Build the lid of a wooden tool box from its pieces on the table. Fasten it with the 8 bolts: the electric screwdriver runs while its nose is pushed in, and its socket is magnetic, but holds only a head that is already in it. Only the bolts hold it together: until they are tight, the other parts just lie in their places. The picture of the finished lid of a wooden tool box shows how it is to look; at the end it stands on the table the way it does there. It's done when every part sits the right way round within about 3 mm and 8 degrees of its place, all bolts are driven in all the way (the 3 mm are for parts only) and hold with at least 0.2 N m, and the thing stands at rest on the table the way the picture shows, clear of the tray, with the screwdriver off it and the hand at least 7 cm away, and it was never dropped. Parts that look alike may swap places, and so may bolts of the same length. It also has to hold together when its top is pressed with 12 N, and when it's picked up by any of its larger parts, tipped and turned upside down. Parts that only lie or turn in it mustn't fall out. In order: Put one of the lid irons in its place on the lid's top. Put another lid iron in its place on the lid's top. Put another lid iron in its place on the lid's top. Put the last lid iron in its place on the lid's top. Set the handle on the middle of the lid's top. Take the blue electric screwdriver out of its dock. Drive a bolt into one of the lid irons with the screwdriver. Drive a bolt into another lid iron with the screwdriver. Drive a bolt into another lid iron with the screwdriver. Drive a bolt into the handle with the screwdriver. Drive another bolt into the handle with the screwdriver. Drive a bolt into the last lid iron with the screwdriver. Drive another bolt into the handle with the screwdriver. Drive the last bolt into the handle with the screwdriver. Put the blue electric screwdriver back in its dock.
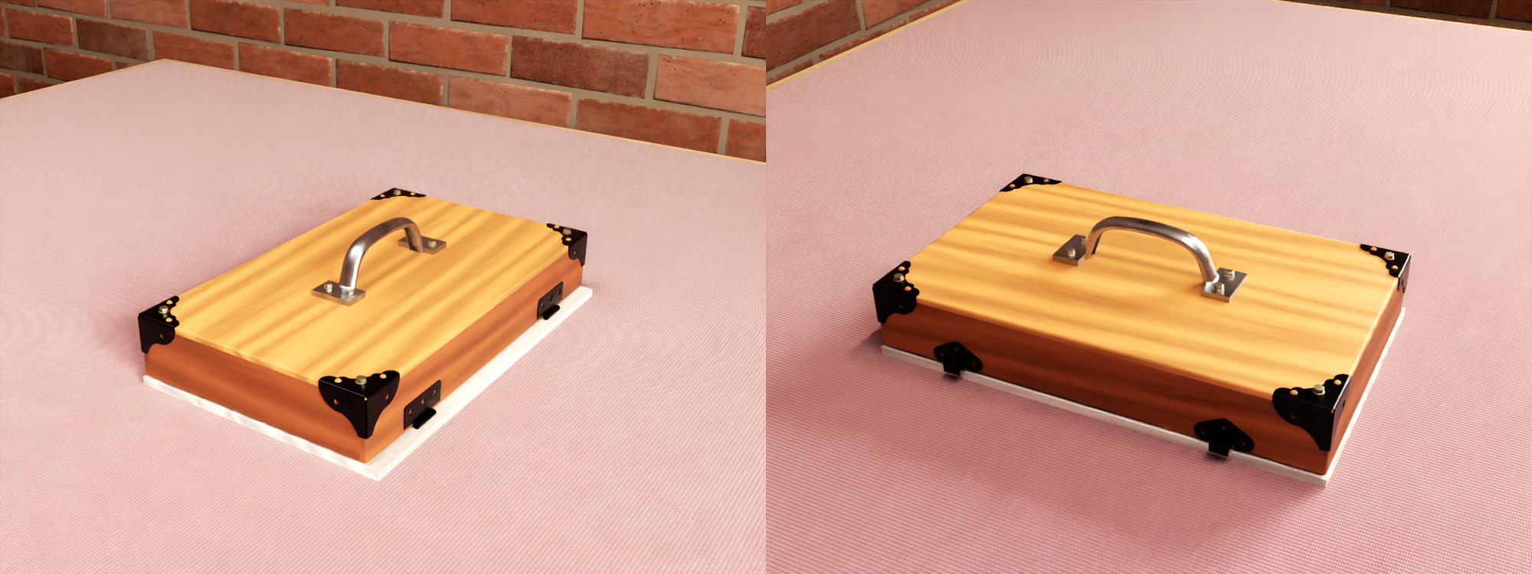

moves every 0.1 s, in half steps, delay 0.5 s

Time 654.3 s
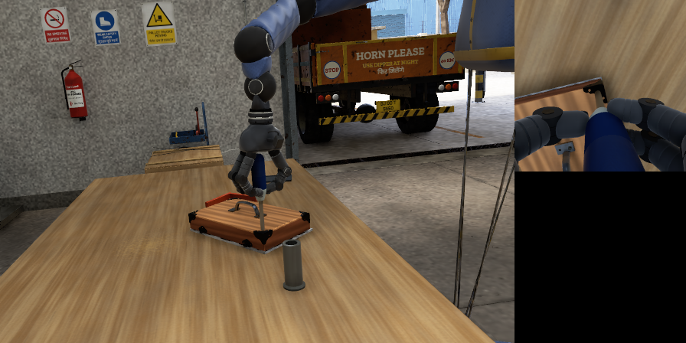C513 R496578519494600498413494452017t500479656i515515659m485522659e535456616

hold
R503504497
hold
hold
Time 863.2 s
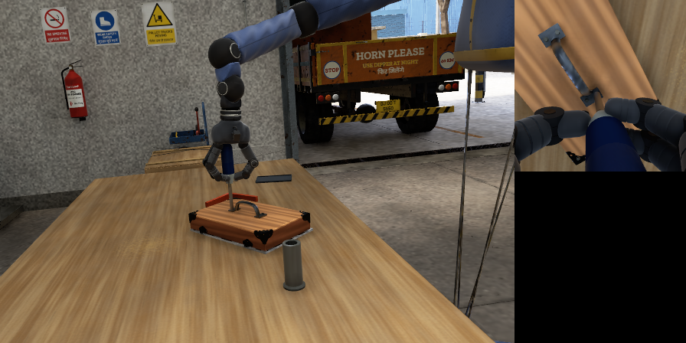C513 R474579566491600498403490479015t500481657i515513659m485522661e542464651

R503500530461500501500
R500502529463500500500
R501498520471500500500
R501492512484500500500
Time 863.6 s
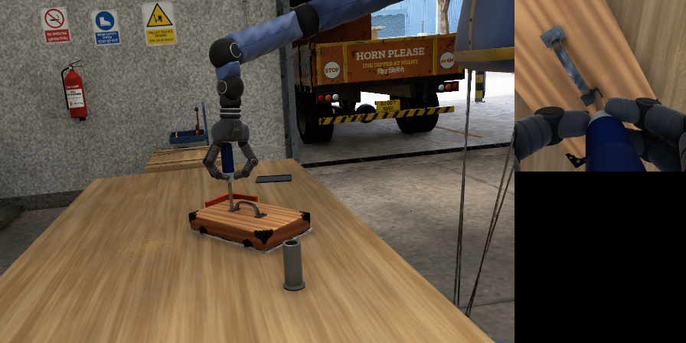C513 R474579568491599490403490480015t500481657i515513659m485522661e545465659

R501482506492500500500e508498517
R500476502
R502474501
R502474501
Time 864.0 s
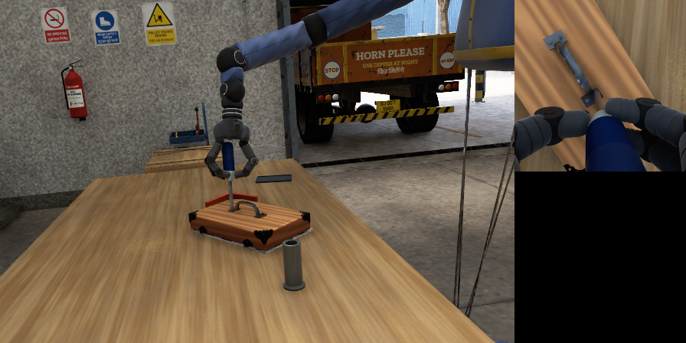C513 R474580574492593465403485484015t500481657i515513659m485522661e556473677

R500484502
R500492500
hold
hold
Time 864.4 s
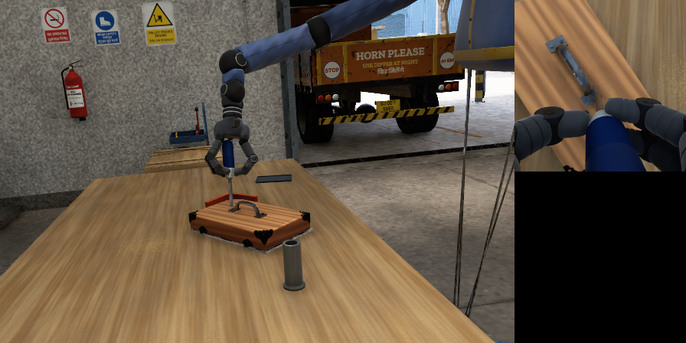C513 R473577576492590458402484485015t500481657i515513659m485522661e559473682

hold
hold
hold
hold
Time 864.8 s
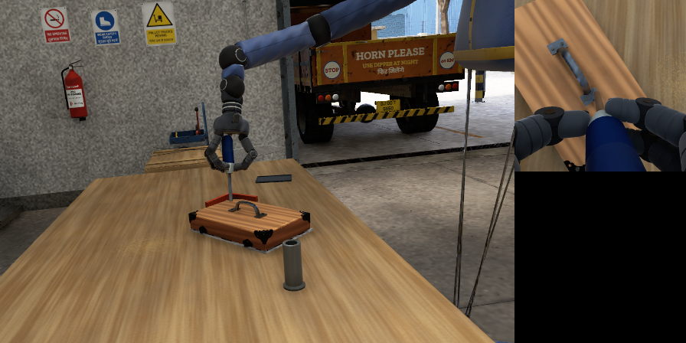C513 R473575576492590457402484485015t500481657i515513659m485522661e560472683

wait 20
Ri500493496
hold
hold
hold
hold
hold
hold
hold
hold
hold
hold
hold
hold
hold
hold
hold
hold
hold
hold
hold
R503494497
R505488495502500500500
R508478490504498501500
R513464478507494503500
R519452465513492503500
R528444451519488504500e462452462
R536438434524482505500
R542440423528480506500
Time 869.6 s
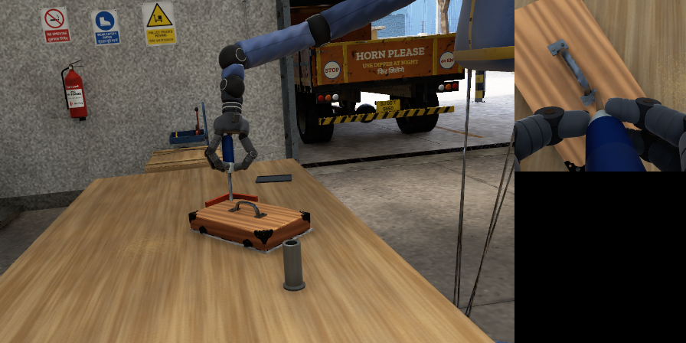C513 R474574576492590458402484485015t500481657i515513659m485522661e559472683

R546450415532478505500
R545458412531478503500e437426387
R546466413527480502500e439394381
R543474427523484501500e452400392
